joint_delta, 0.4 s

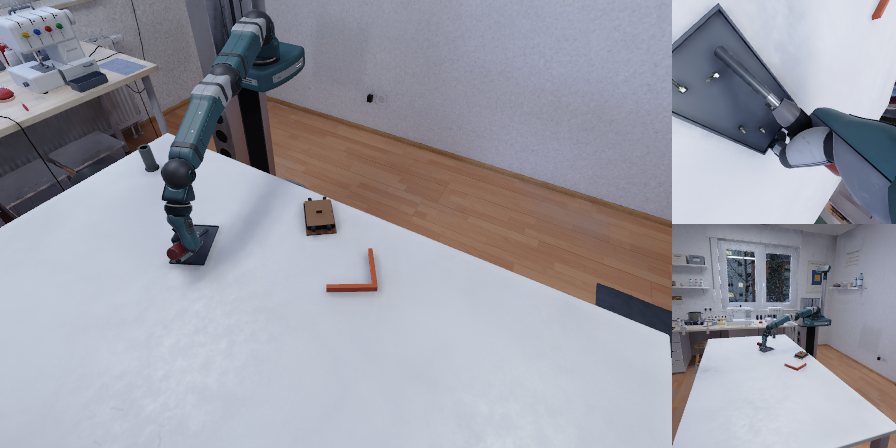R joints 71 92 18 38 -88, 283 -767 28, -44 -59 -68, 87 -7 -49, 0, tips 35 64 103, 20 38 66, 6 39 67. Torso joints 641. Base. Camera 942 -1101 780, -31 63 -71, 89 46 2

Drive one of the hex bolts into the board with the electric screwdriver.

R502450574461497500t499502499i502510493m500507489 B500500500
